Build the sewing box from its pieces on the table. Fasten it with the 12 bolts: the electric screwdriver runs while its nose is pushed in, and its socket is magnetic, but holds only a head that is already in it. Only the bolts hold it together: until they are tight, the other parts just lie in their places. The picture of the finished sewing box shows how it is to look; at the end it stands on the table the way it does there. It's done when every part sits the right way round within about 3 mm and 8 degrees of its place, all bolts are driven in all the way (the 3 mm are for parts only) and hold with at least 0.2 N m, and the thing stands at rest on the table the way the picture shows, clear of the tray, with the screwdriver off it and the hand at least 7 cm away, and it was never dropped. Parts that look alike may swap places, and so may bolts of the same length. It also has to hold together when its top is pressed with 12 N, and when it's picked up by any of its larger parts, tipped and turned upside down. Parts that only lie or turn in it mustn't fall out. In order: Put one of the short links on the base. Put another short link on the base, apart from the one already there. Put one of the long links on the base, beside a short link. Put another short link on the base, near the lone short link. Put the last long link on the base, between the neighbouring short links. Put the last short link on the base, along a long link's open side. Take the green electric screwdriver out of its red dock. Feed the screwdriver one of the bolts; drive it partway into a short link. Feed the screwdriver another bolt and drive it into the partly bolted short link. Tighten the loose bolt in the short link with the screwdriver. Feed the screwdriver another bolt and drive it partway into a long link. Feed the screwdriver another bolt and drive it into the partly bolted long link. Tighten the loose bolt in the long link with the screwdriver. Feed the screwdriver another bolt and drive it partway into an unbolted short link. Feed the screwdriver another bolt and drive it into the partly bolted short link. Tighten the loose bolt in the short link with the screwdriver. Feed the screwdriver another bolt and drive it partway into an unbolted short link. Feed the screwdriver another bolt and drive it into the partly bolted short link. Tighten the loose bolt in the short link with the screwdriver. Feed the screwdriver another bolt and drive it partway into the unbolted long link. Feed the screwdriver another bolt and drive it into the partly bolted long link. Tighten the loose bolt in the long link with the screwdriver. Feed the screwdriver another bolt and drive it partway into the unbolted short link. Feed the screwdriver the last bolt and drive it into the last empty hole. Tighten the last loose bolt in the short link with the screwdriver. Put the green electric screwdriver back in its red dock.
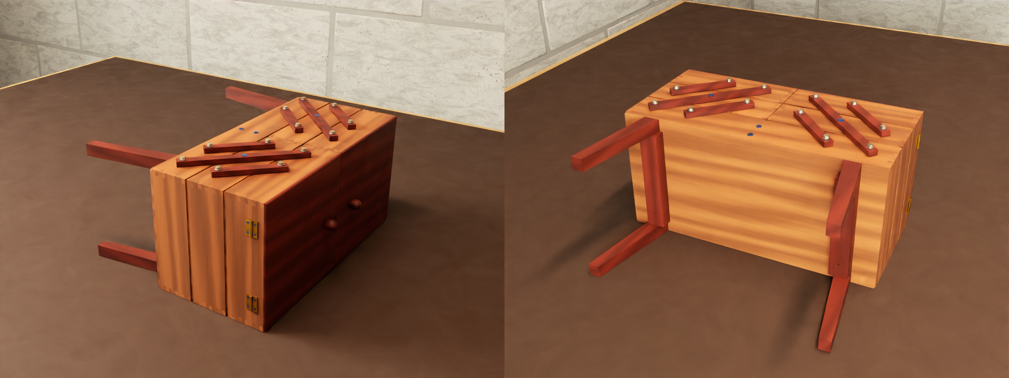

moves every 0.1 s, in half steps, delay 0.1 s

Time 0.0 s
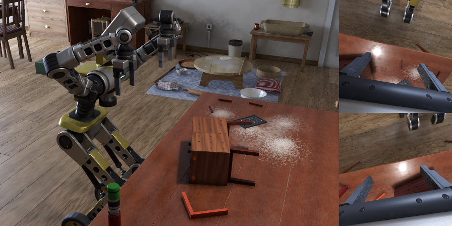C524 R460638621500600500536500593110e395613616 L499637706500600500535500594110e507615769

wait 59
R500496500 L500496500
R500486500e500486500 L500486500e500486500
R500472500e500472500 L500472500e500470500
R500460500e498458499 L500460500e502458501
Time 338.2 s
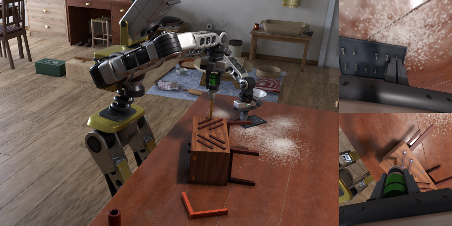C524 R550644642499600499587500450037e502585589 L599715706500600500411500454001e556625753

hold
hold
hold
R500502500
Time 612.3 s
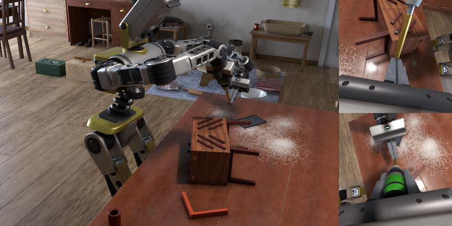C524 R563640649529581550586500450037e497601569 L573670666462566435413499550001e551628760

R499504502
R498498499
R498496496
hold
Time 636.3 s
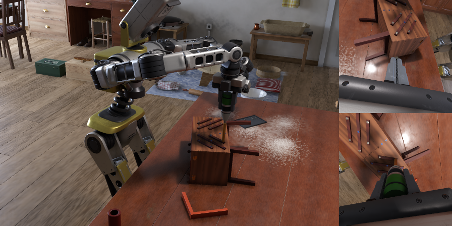C524 R557643590500600501589501455037e490595564 L572670665462565434413500550001e551628760

R499486502
hold
hold
hold
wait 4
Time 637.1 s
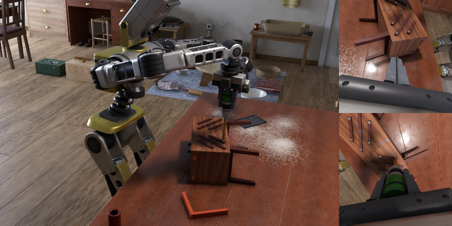C524 R557641590500600500590500456037e490594564 L572670666462565434413500550001e551628760

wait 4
R499496502
R499490502
R494482506
R484476516500502500500
R470472527500506500500
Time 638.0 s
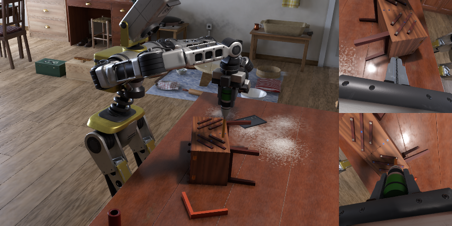C524 R556638592500600500589500455037e489593564 L572670665462565434413500550001e551628760

R459476538500506500500
R452484541499506502500
R462490533499506502500
R477492523500504500500
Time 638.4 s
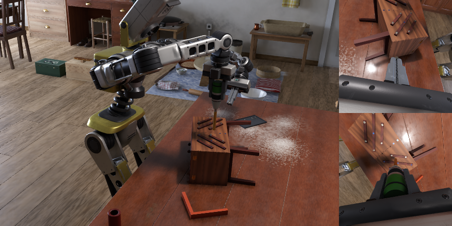C524 R547635600500600500587500451037e486589563 L572670666462565434413500550001e551628760

R488496512
hold
hold
hold
hold
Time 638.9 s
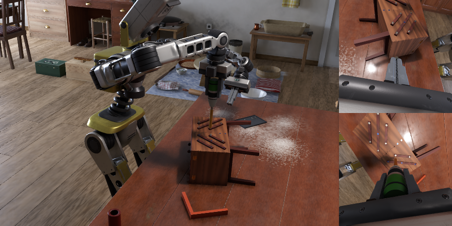C524 R545635601500600500587500450037e485589563 L572670666462565434413500550001e551628760

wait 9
R501502503500496500500
R502506504500488500500
R502512504500478500500
R502516504500468500500
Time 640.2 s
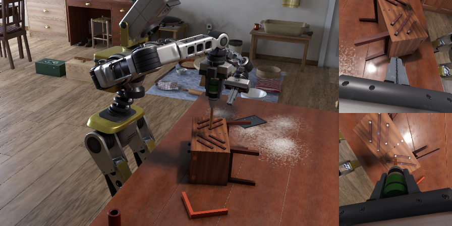C524 R546636602500600500591500458037e486590563 L572670666462565434413500549001e551628760

R504520505500464500500
R506518506500462500500
R503516507500468500500
R500512504500476500500e501502498
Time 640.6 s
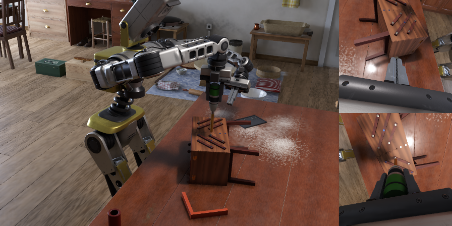C524 R547641603500600500599500483037e487593562 L572670666462565434413500549001e551628760

R499508502500486500500
R500504500
R498502499
R496500500
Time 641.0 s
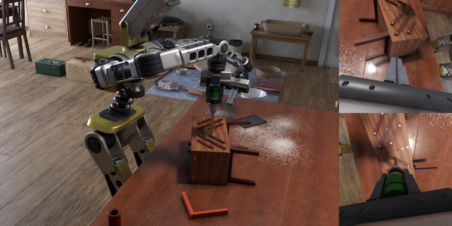C524 R547642603500600500599500490037e487593562 L572670666462565434413500549001e551628760

R498500499500512500500
R505498496500526500500
R505498499500534500500
R501500505500538500500
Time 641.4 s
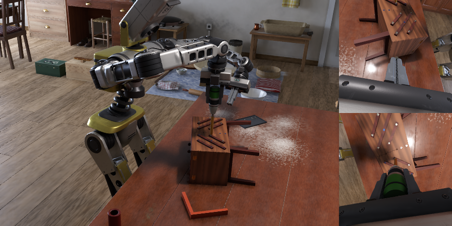C524 R547642602500600500597500474037e487593562 L572670665462565434413500550001e551628760

R497500505500538500500
R494500499500536500500
R496500495500536500500
R501500498500538500500
